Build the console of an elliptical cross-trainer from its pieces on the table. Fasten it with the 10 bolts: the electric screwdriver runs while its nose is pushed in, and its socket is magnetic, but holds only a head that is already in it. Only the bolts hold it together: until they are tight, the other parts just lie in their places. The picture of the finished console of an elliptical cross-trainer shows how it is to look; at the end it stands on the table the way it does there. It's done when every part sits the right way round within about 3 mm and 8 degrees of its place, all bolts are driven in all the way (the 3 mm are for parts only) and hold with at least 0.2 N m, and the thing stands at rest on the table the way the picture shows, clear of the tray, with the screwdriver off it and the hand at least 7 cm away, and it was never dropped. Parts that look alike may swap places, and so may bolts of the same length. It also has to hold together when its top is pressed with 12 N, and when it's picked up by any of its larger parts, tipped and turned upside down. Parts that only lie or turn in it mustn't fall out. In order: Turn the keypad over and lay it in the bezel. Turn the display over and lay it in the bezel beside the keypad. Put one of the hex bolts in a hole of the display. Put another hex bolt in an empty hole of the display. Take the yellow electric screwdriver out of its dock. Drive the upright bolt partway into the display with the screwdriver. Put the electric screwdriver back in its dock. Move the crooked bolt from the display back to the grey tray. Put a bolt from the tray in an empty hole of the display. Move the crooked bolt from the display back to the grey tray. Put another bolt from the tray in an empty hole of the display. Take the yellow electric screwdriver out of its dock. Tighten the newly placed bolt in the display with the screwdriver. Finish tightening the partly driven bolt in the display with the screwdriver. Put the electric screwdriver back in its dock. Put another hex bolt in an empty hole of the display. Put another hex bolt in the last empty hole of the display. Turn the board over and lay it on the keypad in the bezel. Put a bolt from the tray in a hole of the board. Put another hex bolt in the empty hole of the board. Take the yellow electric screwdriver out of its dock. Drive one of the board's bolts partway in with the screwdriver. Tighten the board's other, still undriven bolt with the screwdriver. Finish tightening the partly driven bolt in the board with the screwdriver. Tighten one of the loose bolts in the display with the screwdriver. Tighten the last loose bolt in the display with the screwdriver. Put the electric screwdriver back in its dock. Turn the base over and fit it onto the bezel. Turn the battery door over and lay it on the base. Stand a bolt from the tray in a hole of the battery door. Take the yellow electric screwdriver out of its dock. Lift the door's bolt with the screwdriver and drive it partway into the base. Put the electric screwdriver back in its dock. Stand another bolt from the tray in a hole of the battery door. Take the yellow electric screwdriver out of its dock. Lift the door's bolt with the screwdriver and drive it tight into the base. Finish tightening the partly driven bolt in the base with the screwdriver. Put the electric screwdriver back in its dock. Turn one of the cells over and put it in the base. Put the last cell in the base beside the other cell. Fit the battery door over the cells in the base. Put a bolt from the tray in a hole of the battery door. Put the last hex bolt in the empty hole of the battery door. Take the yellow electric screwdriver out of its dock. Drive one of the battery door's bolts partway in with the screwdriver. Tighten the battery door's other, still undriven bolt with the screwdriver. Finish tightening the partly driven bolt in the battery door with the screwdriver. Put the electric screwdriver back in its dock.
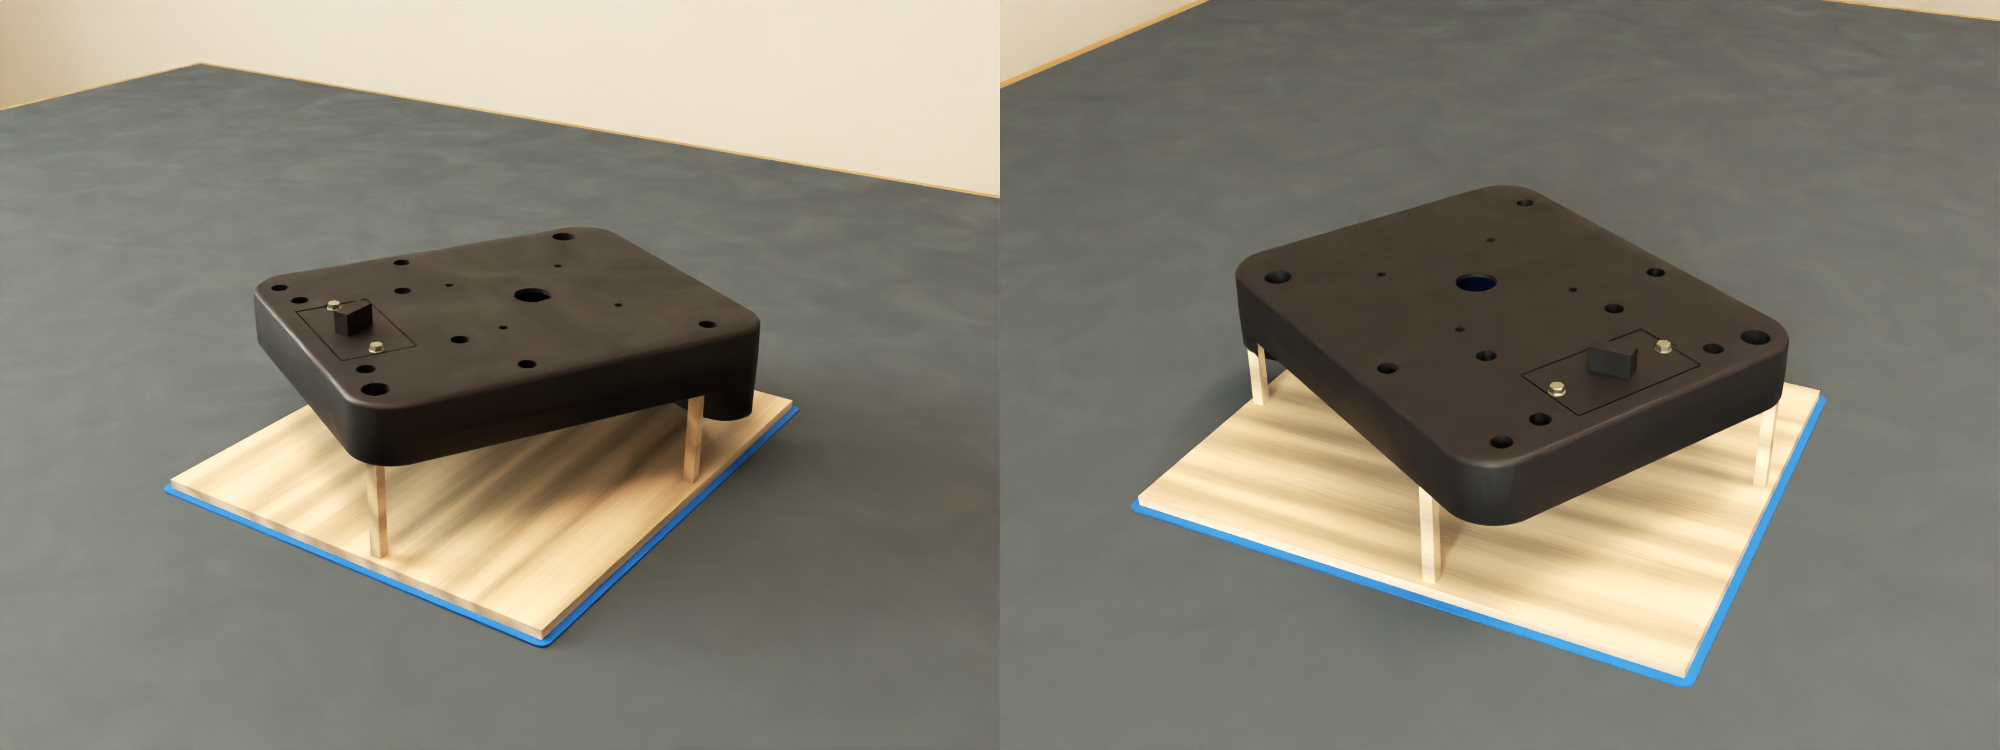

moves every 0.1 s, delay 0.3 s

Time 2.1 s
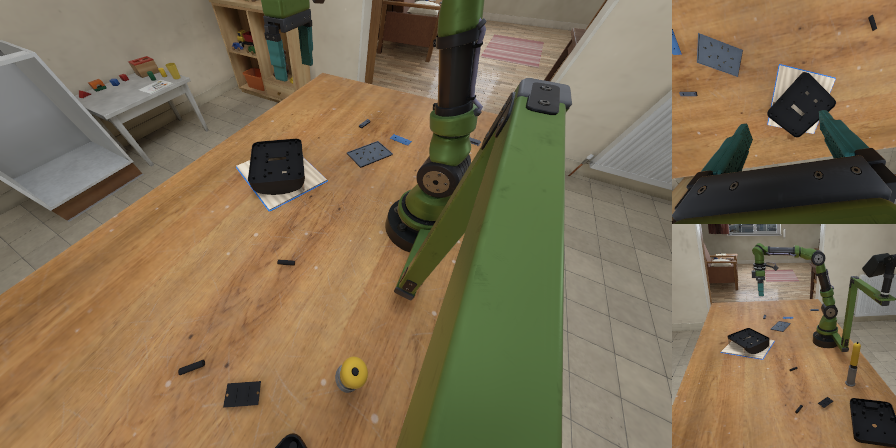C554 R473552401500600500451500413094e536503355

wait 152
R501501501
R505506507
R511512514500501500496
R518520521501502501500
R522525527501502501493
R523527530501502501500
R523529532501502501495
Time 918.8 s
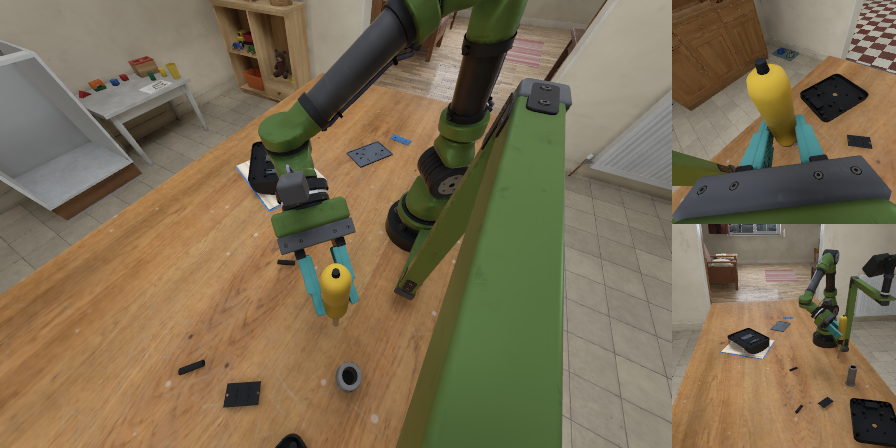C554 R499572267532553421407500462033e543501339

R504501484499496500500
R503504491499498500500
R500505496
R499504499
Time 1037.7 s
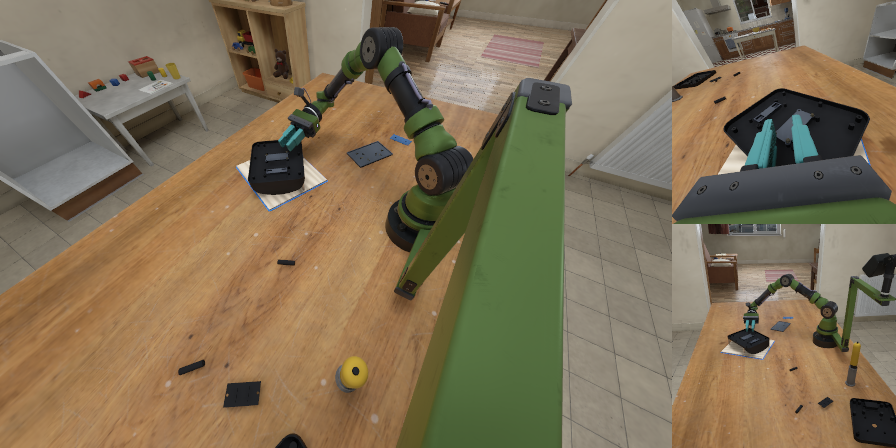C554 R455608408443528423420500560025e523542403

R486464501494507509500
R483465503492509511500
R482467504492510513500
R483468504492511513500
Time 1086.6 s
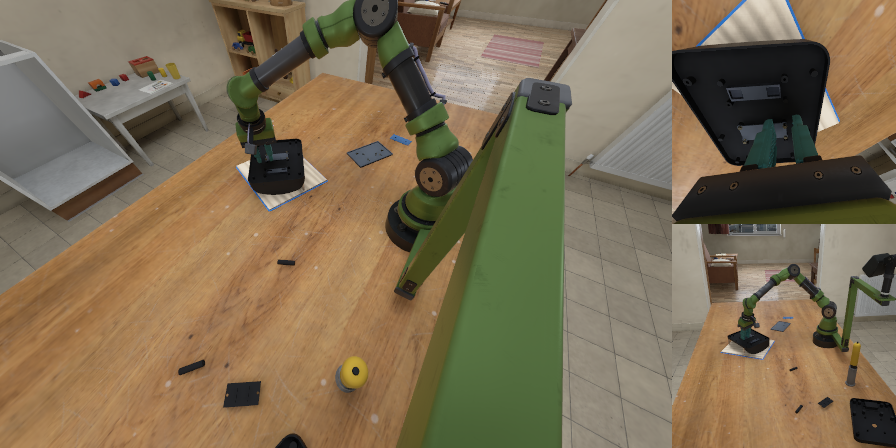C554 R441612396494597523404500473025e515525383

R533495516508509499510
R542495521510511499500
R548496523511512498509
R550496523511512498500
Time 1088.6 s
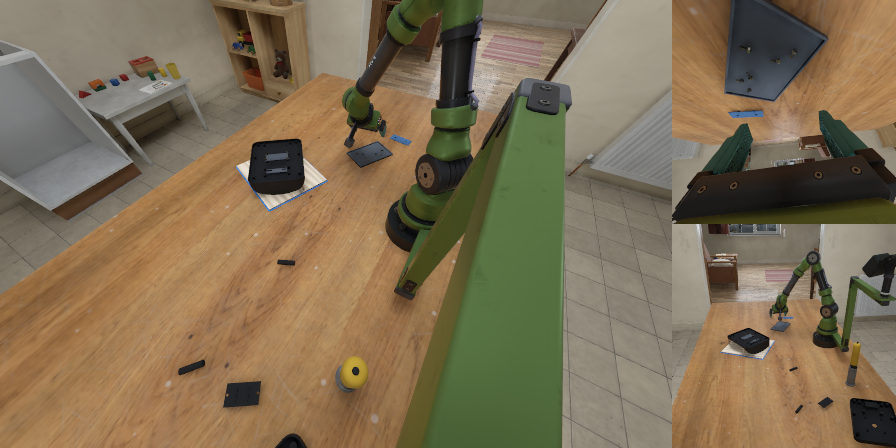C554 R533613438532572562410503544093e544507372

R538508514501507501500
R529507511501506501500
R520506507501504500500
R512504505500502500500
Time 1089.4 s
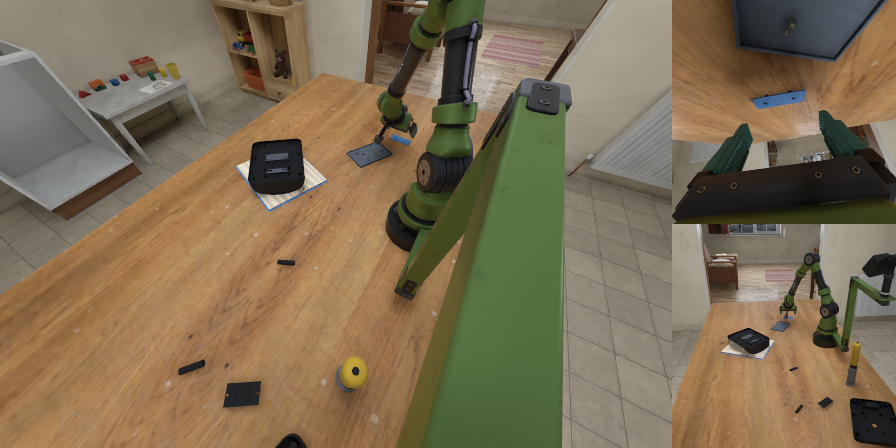C554 R561619448542571557420500560093e549510381

hold
hold
hold
hold
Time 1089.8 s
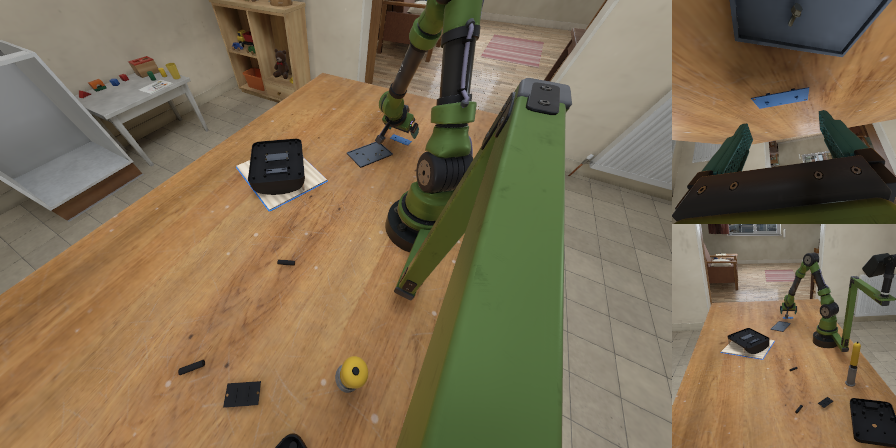C554 R562620449543571557420500560093e548510381

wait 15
R500502500
R500509500
R501515500
R501516500
R500514500
R498511500
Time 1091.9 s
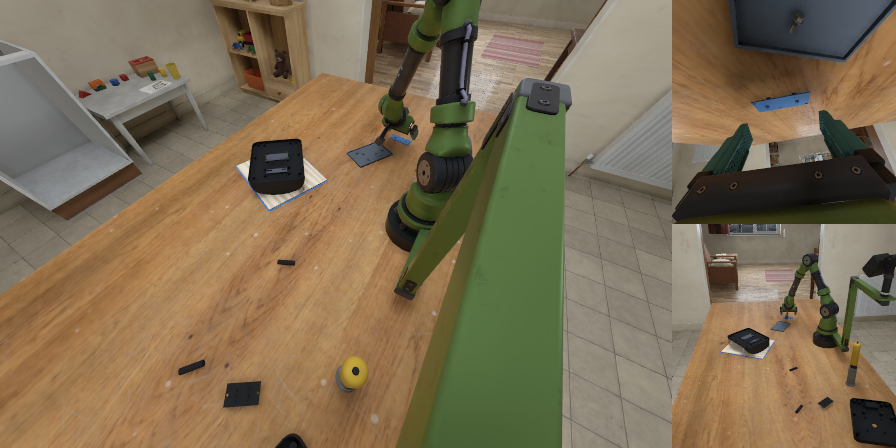C554 R562623449543571557420500560093e548512384

R498507501
R499505501
hold
R500501500
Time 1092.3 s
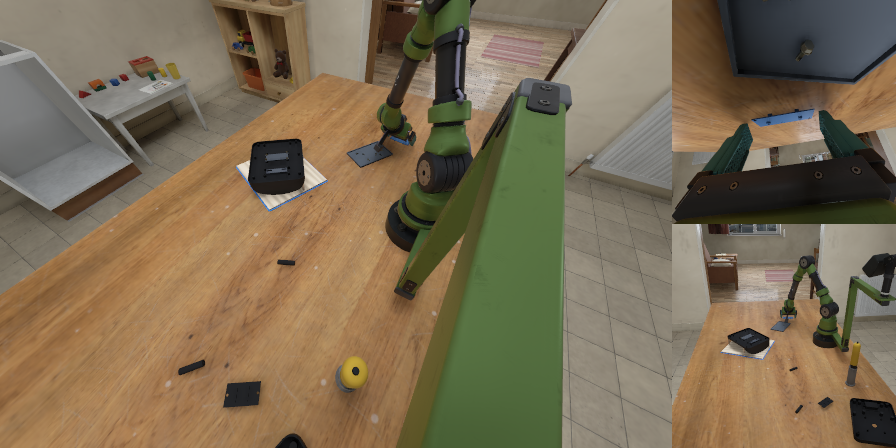C554 R562628449543571557420500560093e547515388

R500500500500500500494
hold
hold
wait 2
R500500500500500500494
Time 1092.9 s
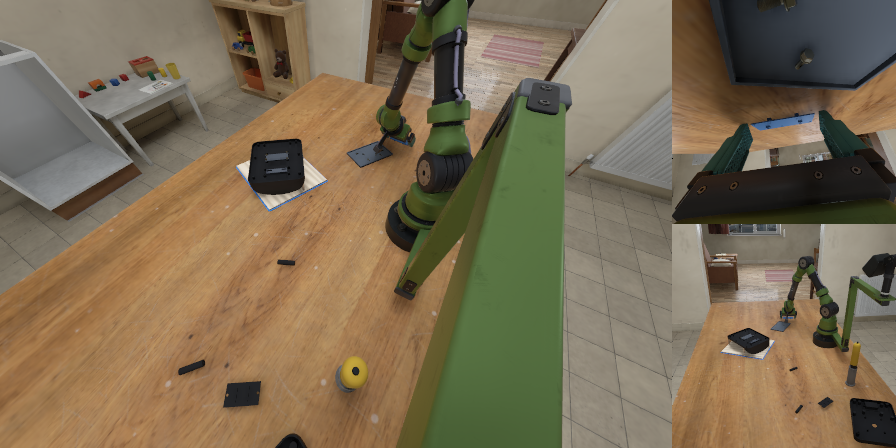C554 R562629449543571557420500560093e547516389

hold
R500500500500500500494
hold
hold
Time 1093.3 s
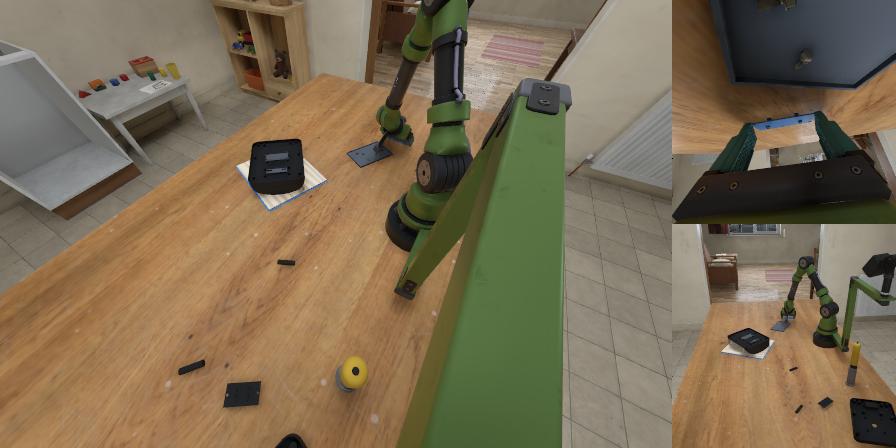C554 R562629449543571557420500560081e547516389

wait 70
R500494500
R500484500
R498474500500500501500
R496467501500499502500
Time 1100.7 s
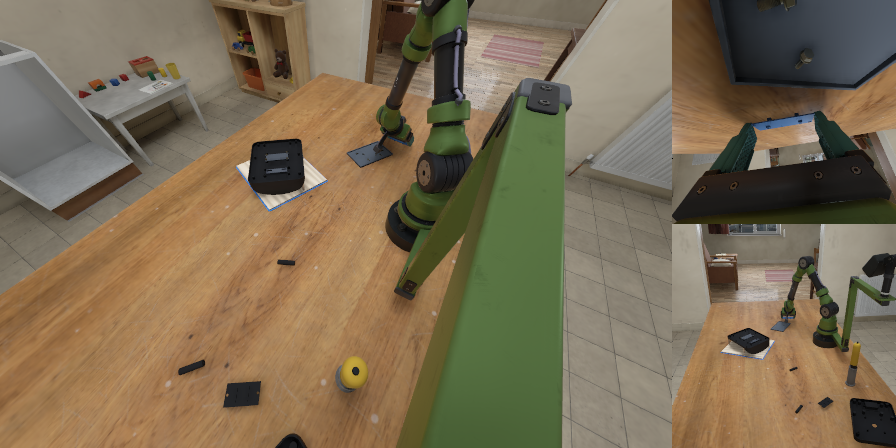C554 R562629449543571557420500560081e547516389

R493470502499498505500
R489479502499495511500
R486488502500493515500
R484494503499493516500e503494485
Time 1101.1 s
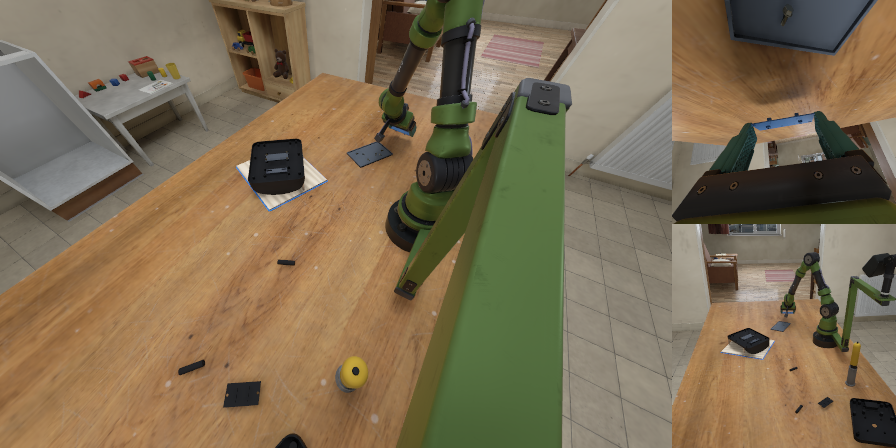C554 R560615449539572557419497559081e549508376

R483498503498493516500
R482499502498492516500
R482499502497492516500e497499497
R481499502496492516500
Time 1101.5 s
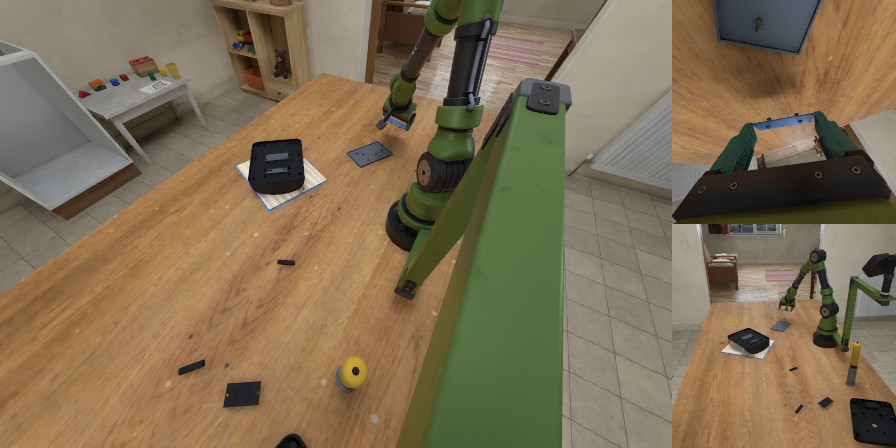C554 R554612451518579559416481551081e551505370

R480499501495491515500
R482500499493492514500
R481501499492492514500
R480501500492491514500
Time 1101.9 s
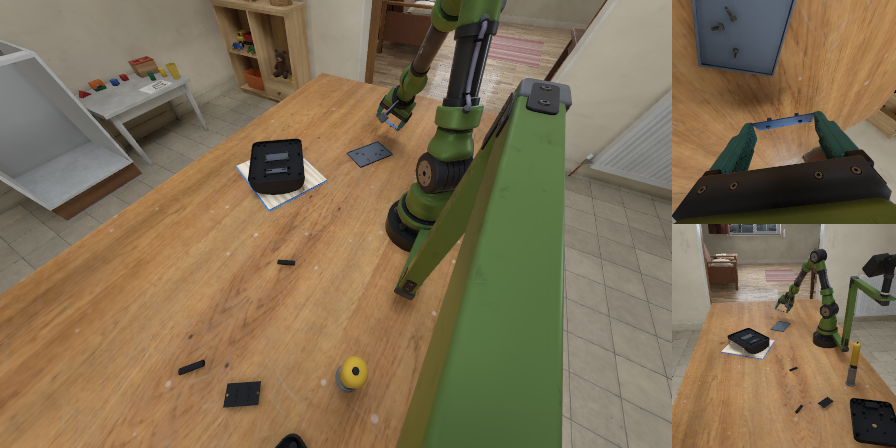C554 R546611451491583555417463542081e550505368

R481500500492491514500
R482500499491492513500
R482501498489492512500
R482501497488492511500e497511520
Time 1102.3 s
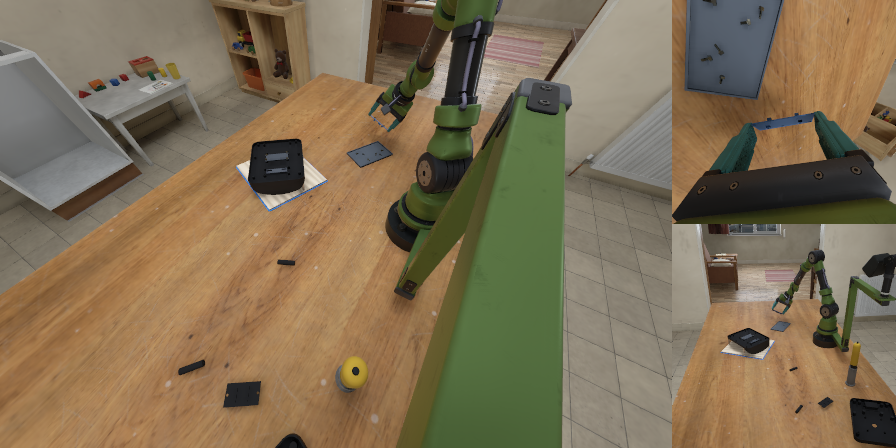C554 R538612451467584543421451537081e551506373

R481501497488492510500
R481502497487492509500
R482503496486492509500
R482503496486492508500
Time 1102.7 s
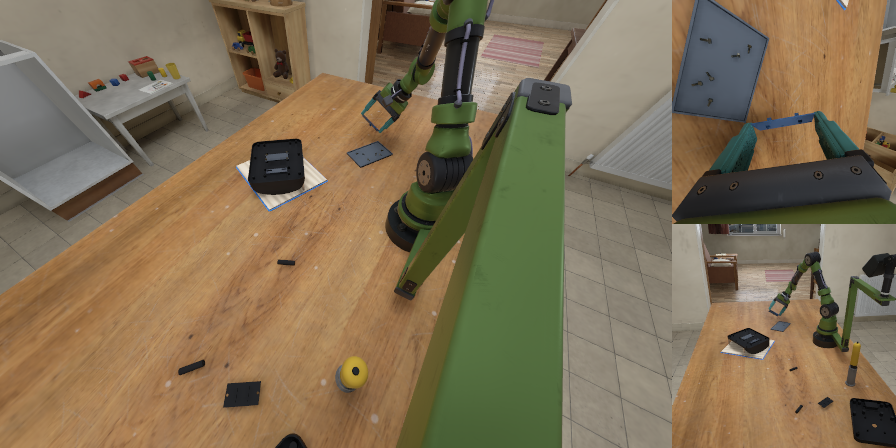C554 R529612450446582521427443536081e550511382

R483503495485493506500
R484503495484493505500
R484503495484493505500
R483503494484494504500
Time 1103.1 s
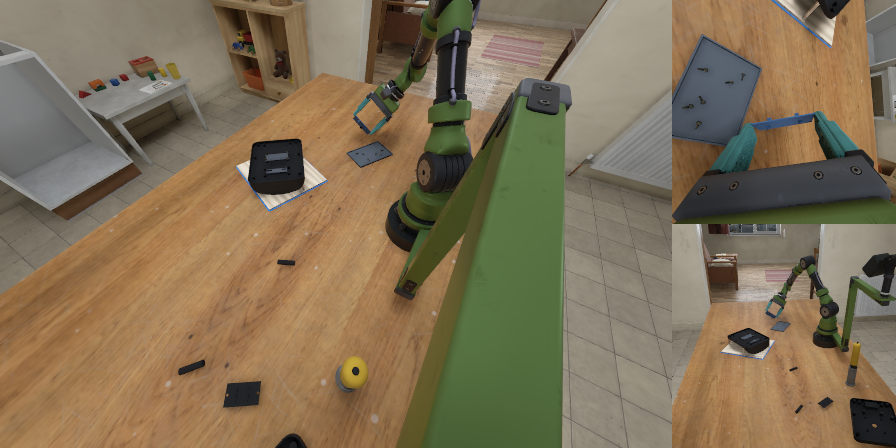C554 R522613448437578499428443540081e550516390

R483504494484495503500
R484505494483495502500
R484505493483495501500
R484505493483496500500
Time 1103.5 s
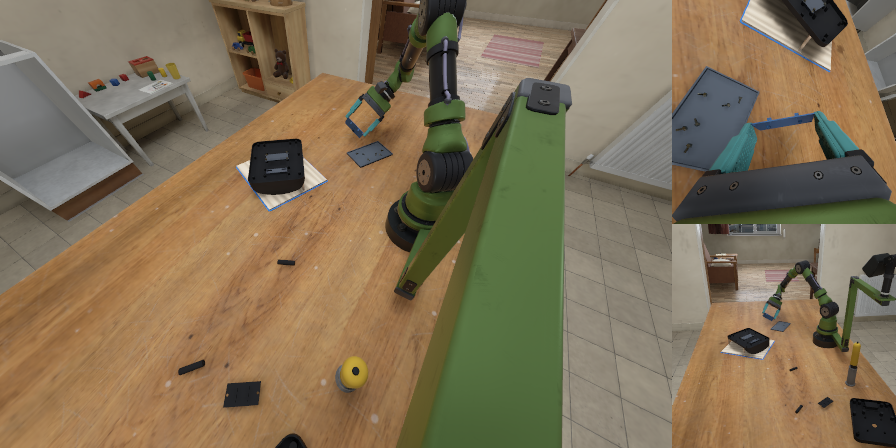C554 R515614446434570474428449546081e549525399

R484505494483497499500
R483505494483497498500
R484506493483498497500
R485506494483498496500
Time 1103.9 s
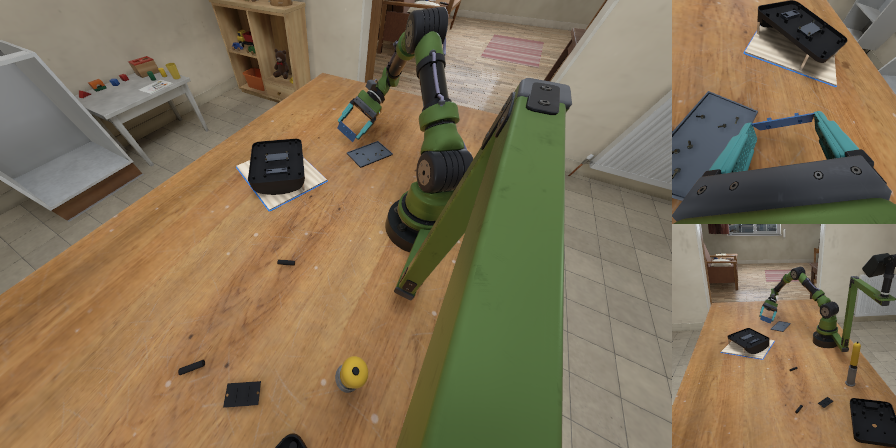C554 R508617443436560452425462553081e546535407

R485507494483499496500
R485509494483499496500
R487511494485500496500
R490514495488500496500
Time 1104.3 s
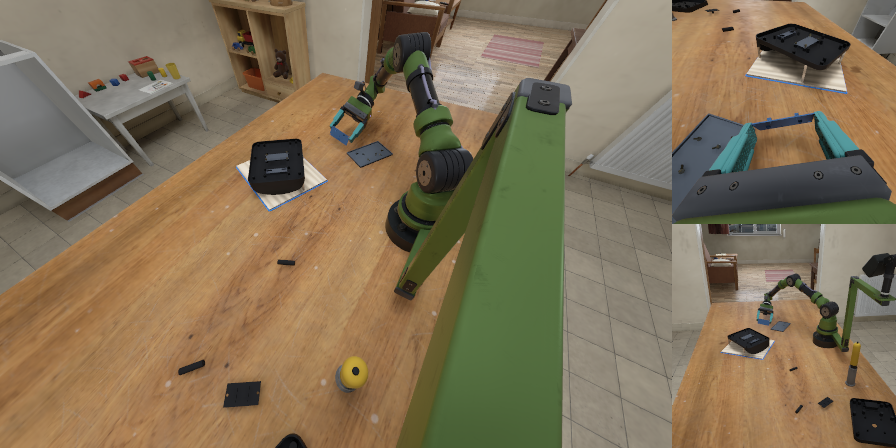C554 R500620440441547434421483559081e542550413

R493513497492500497500
R497510499496500499500
R499507500
R500505500
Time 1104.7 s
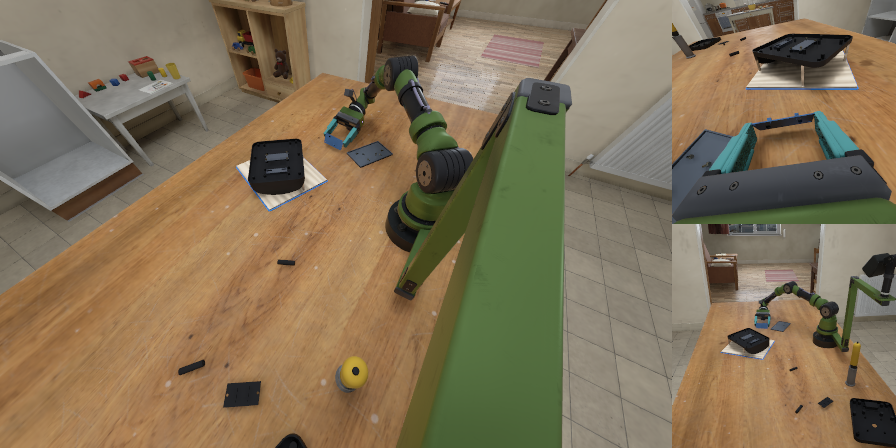C554 R496625438444537426420498560081e540559416

R499503500
hold
hold
hold
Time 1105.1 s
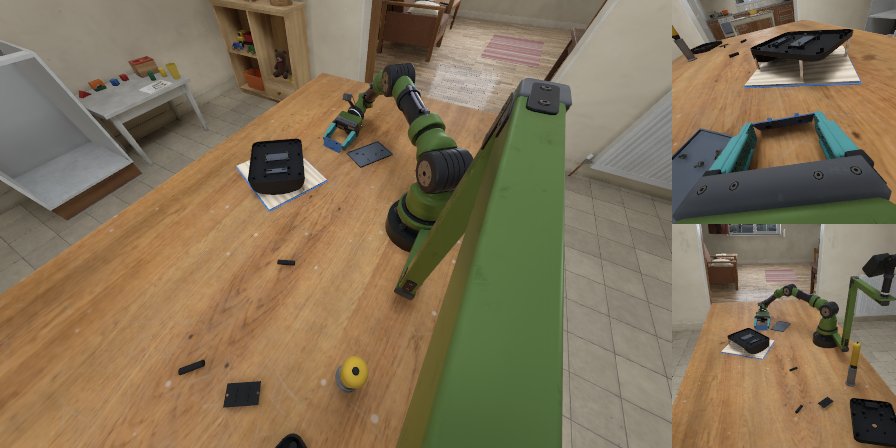C554 R495627438444536425420500560081e539563417

hold
hold
hold
hold
R500500500500500500514
R500500500500500500512
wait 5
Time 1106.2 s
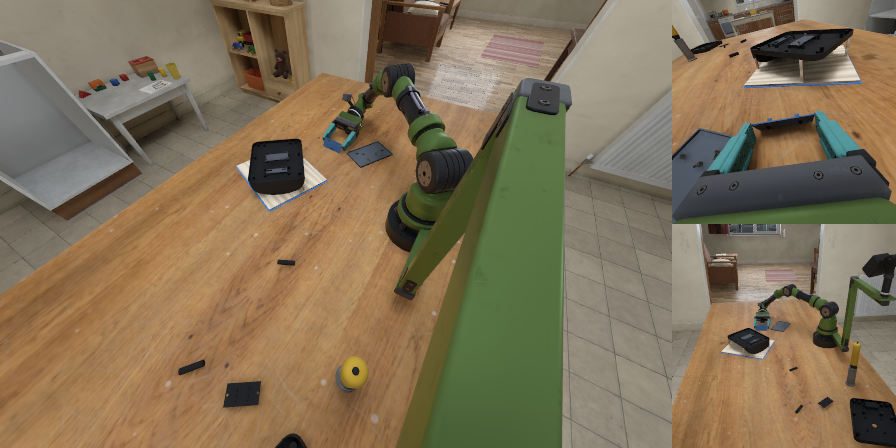C554 R495627438444536425420500560091e539564417

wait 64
R500498500
R500493501
R500489501502498501500
R500487499505496502500
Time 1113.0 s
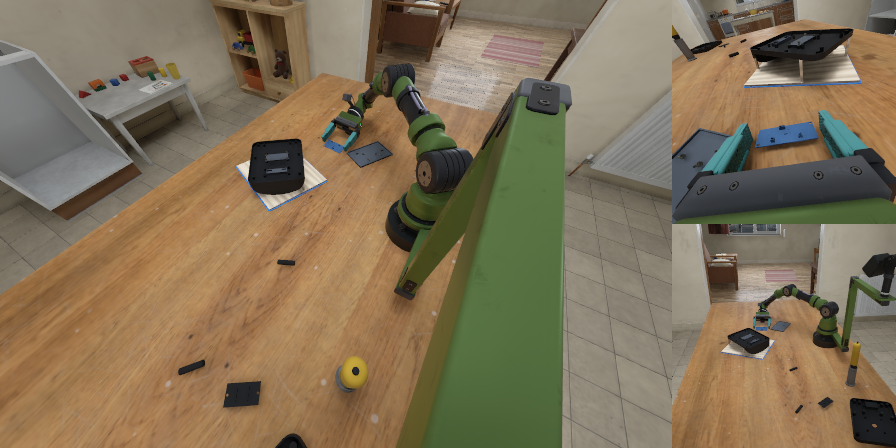C554 R495627438444536425420500560093e539564417

R500488498508493504500
R501492499511490506500
R501495499512488506500
R500496499512488506500
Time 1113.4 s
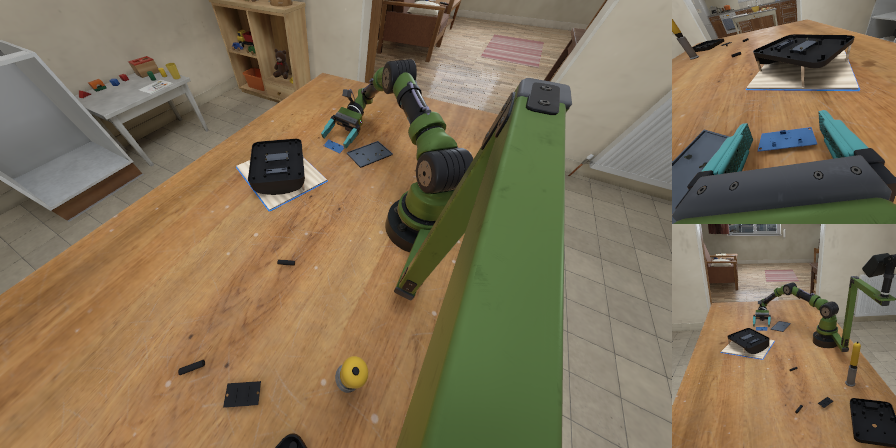C554 R495623438445538425418497558093e539560416

R500497499512488507500
R501497499511488507500
R501497498511488507500
R500498498511487507500
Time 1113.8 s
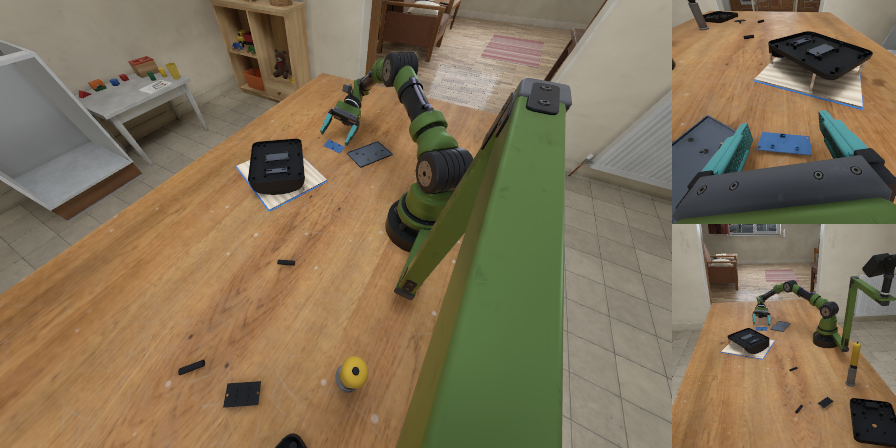C554 R495620437454546424411480541093e538556415

R500498499511487506500
R500498500511487506500
R500498499510487507500
R500498499510486507500
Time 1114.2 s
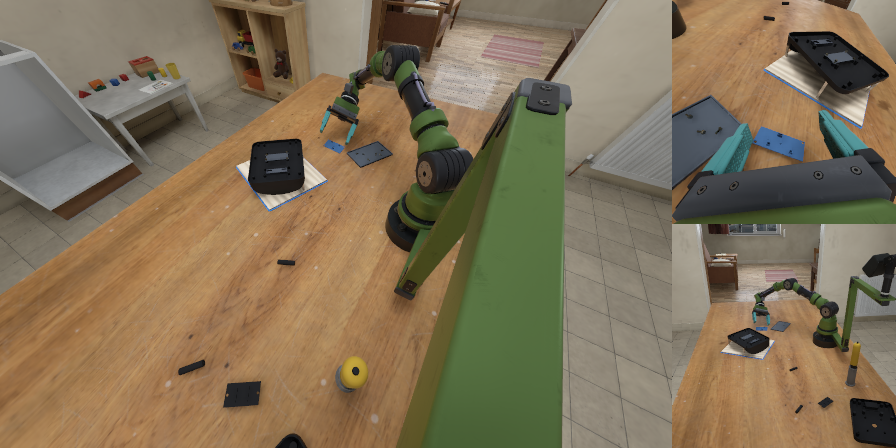C554 R495619436463555425408465519093e538552414

R500499499510486506500
R500500499509486506500
R501500500509486507500
R500500500509486507500
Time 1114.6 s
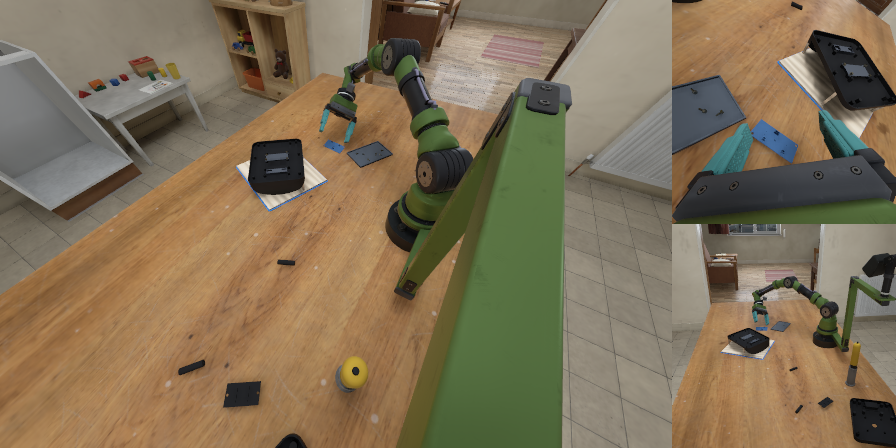C554 R495619436472564428411454494093e537549412

R500500500509486506500
R500500500509486506500
R500500500508485506500
R501501499508485506500
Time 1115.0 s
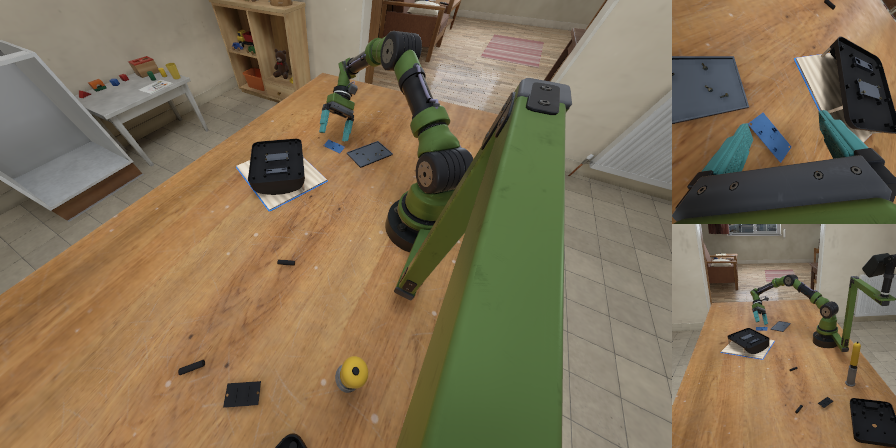C554 R495618436480571433420448468093e536545410

R501502499508485506500
R500501500508485506500
R500501500508485506500
R500501500508485505500
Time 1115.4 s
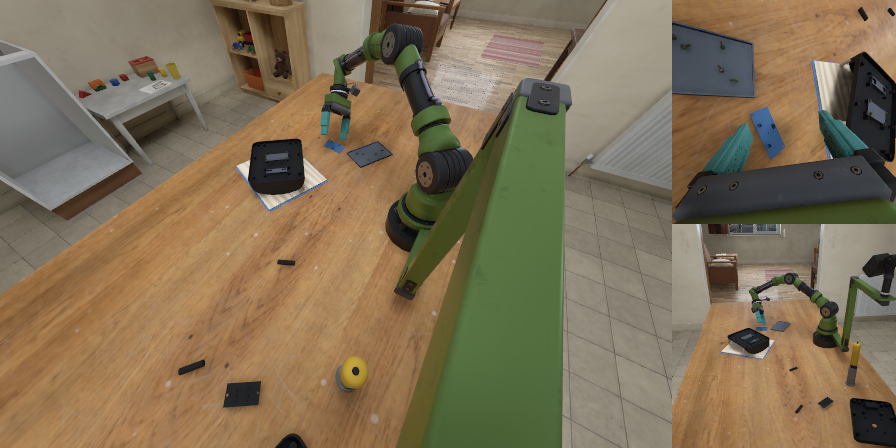C554 R496619436488578439435447445093e535542408

R500501501507484505500
R500501501507484505500
R500501501507485505500
R500502500507484505500
